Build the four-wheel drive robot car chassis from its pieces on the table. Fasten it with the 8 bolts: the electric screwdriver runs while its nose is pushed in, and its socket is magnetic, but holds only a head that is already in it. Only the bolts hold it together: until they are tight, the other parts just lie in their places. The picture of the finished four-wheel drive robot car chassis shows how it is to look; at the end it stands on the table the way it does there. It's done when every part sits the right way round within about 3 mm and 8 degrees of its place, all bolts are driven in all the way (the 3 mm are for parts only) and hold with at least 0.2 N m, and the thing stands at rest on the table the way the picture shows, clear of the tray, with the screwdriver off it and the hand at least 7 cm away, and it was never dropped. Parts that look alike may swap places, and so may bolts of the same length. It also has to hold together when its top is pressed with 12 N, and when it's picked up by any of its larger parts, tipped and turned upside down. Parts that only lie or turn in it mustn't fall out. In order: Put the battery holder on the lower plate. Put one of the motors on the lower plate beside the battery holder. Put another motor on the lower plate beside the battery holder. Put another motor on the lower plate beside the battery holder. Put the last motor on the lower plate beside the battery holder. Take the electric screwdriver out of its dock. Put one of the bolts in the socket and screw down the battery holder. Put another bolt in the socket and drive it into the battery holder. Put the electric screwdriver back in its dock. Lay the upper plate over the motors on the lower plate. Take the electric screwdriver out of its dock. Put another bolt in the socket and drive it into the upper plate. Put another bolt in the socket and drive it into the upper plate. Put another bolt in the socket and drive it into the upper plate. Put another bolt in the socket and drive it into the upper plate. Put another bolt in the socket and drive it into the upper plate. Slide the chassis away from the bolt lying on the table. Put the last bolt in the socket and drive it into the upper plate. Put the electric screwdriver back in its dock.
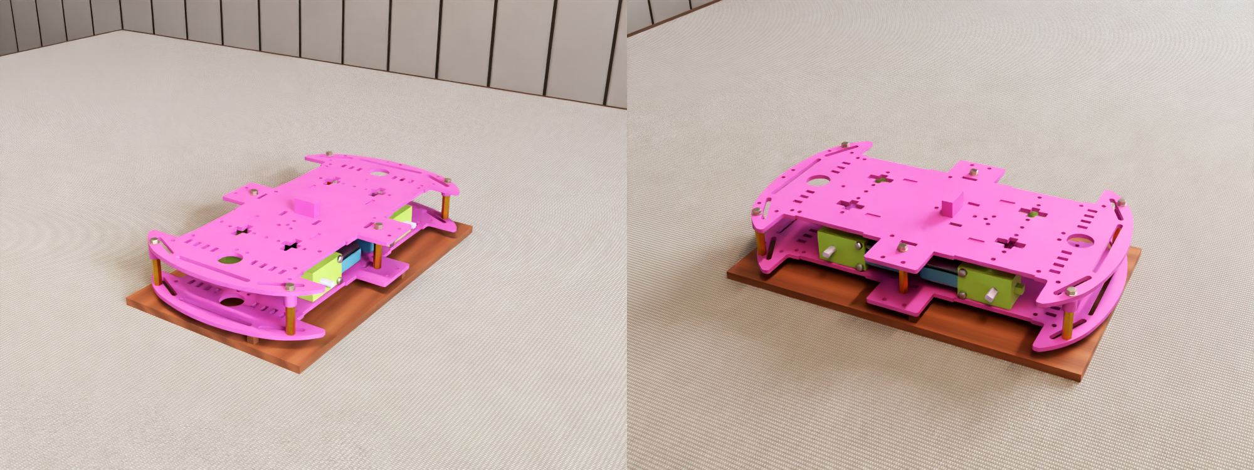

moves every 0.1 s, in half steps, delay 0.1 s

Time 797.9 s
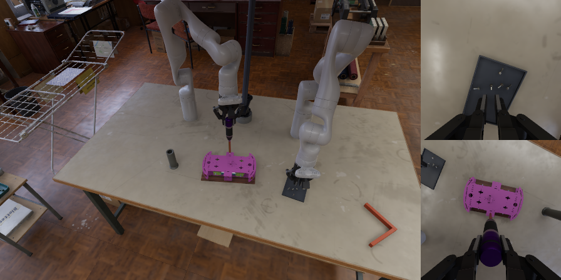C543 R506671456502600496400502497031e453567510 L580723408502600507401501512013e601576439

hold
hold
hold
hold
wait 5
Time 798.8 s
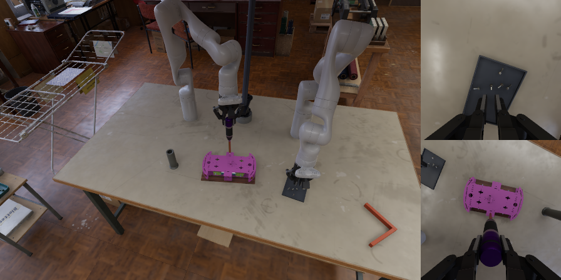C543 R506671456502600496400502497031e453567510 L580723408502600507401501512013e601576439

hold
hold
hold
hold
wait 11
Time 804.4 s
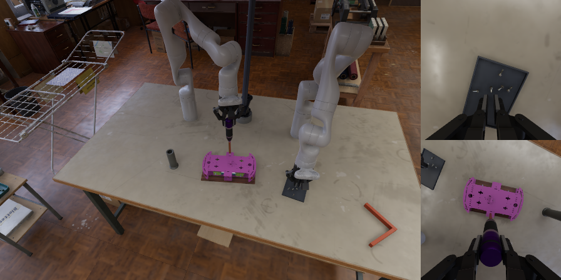C543 R506672456502600496400502497031e453567509 L580726408502600507401501514010e600577437

R500506500 L498520500500504500500
L498514500500504500500
L500508500
hold
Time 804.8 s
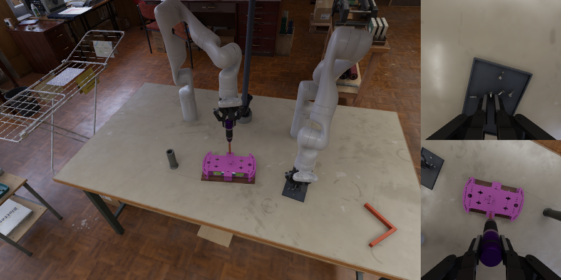C543 R506673456502600496400502497031e454567509 L579729407503600507401501517010e599580434

hold
L500506502
hold
L500506502500500500491
hold
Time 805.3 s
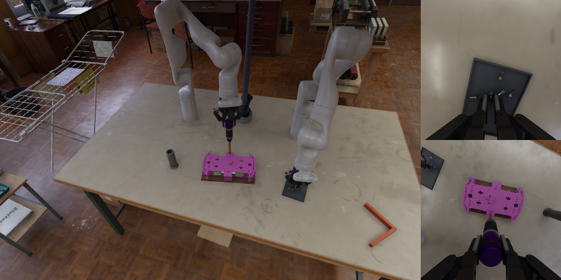C543 R506673456502600496400502497031e454567509 L579729407502600507401501517010e599580434

hold
hold
hold
hold
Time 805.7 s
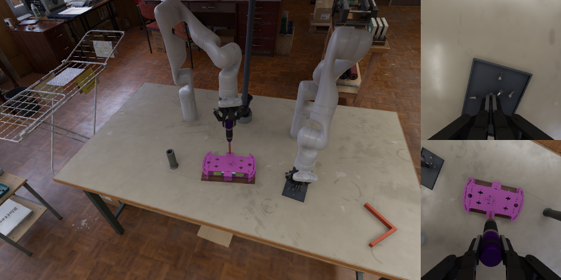C543 R506673456502600496400502497031e454567509 L579729407502600506402501517002e599580435

L500500502
L502486502
L500474500
L500466498
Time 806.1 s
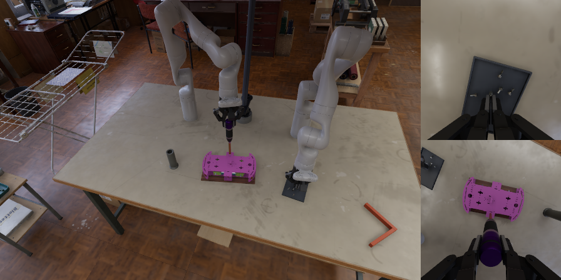C543 R506673456502600496400502497031e454567509 L580728408502600507402501517002e599579435

L500476502
hold
L500498500
hold
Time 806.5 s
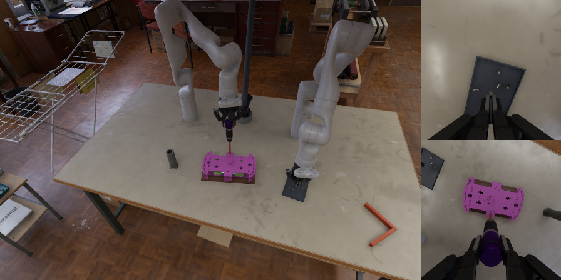C543 R506673456502600496400502497031e454567509 L580723408502600507401501517002e601576439

hold
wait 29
R500500500 L500502500
R500504500 L500508500
R500508500 L500516500
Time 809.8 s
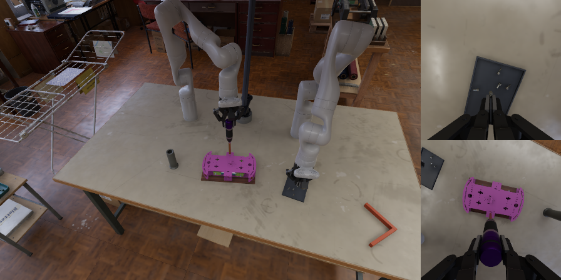C543 R506673456502600496400502497031e454567509 L579724408502600507401501517002e601577439

R500510500 L500522500
R500514500 L500524500
R500514500 L500522500
R500512500 L500514500
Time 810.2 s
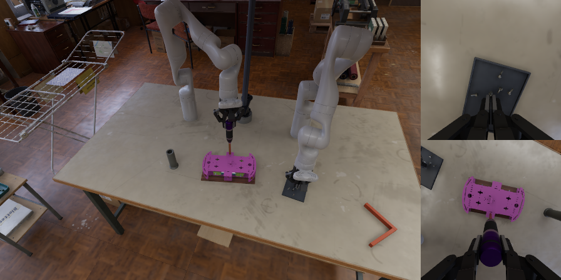C543 R506674456502600496400501497031e454568508 L579728408502600507401501517002e600579435

R498512500
L500504500500500500514
L500504500500500500503
hold
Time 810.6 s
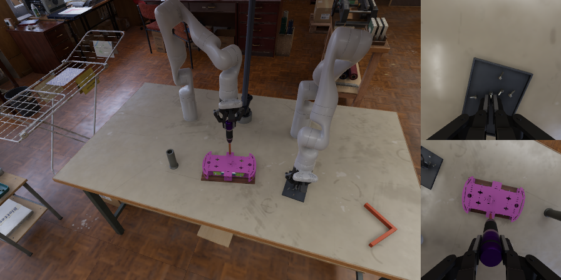C543 R506675456502600496400501497031e454568508 L580729407503600507401501517017e599580434

L498504502
L500498502
L500484500
L500472500
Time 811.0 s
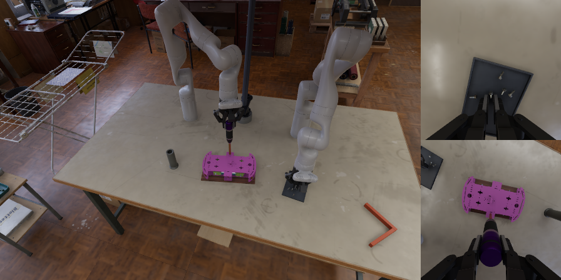C543 R506675456502600496400502497031e454568508 L579729408503600507402501517008e599580434

R498512500 L500468498
L500474500e513488515
hold
L500496500
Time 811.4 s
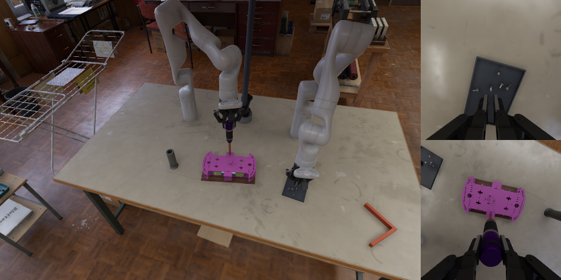C543 R506675456502600496400502497031e454568508 L579723407503600507401501517008e601577439

hold
hold
hold
R500510502
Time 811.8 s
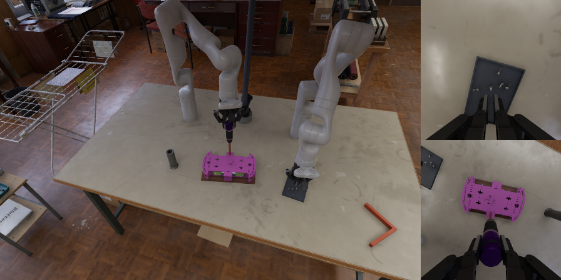C543 R506675456502600496400502497031e454568508 L579723408502600507401501517008e602576439

hold
hold
R498510500
hold
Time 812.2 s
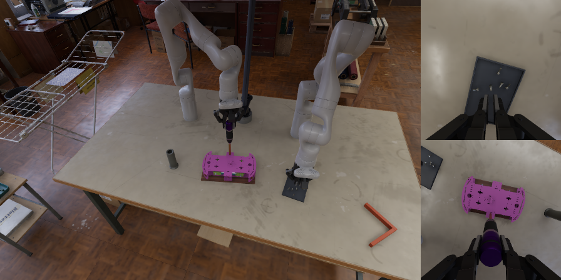C543 R506675456501600496400501497031e454568508 L579723407502600507401501517008e602576439

hold
R500510500
hold
hold
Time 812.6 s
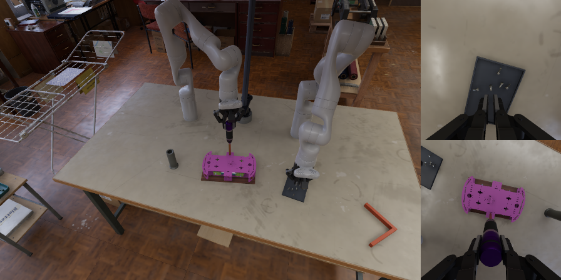C543 R506675456502600496400501497031e454568508 L579723407502600507401501517008e602576439

R498510500
hold
hold
hold
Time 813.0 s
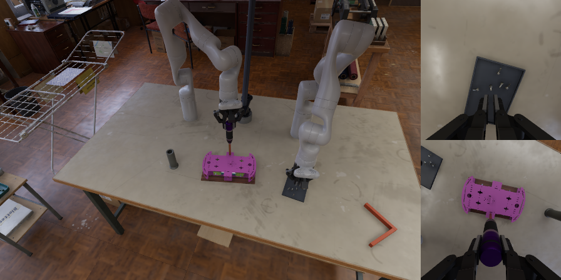C543 R506675456502600496400502497031e454568508 L579723407502600507401501517008e602576439

R500510500
R498508500
R498504502
R498502502500498500500
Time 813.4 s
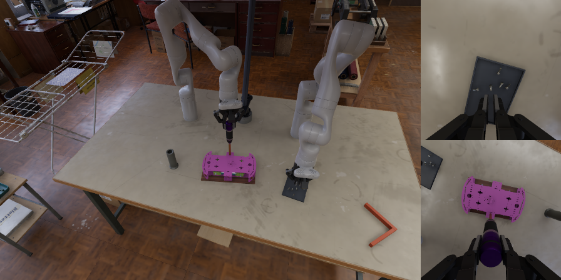C543 R506675456502600496400502497031e454568508 L579723407502600507401501517008e602576439

R500502502500494500500
R500502500500492500500
R500500500
R500498500
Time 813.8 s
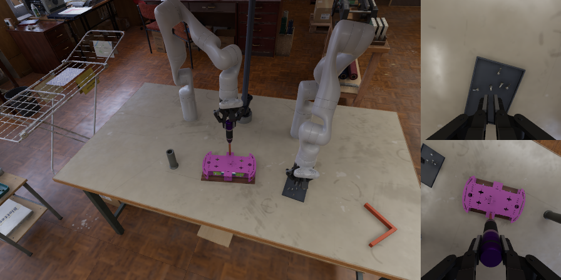C543 R506675456502600496400501493031e454568508 L579723407502600507401501517008e602576439

R498496500
R500492500
R500488500
R500486500
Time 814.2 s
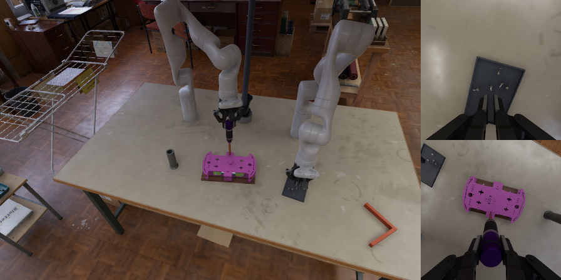C543 R506674456502600496400502493031e453567509 L579723407502600507401501517008e602576439

hold
R500498500
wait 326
L500502500
L500508500496500500500
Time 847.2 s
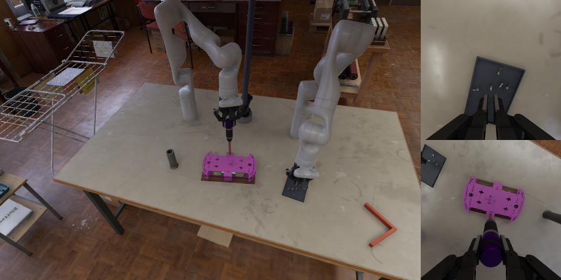C543 R506673456502600496400502493031e453567509 L579723407502600507401501517008e602576439

L500512502494500501500
L500512504494502501500
L500510500494502501500
L500510500494502501500
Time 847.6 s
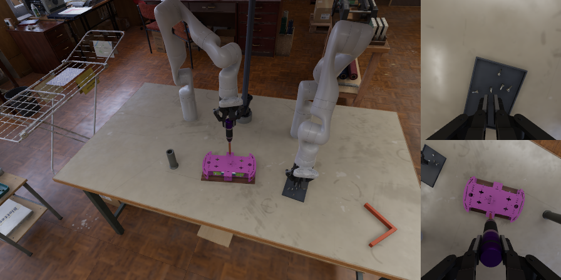C543 R506673456502600496400502493031e453567509 L579725408502600503402501518008e600577439

L500512500
L500512502496500500500
L500510502
L500508502
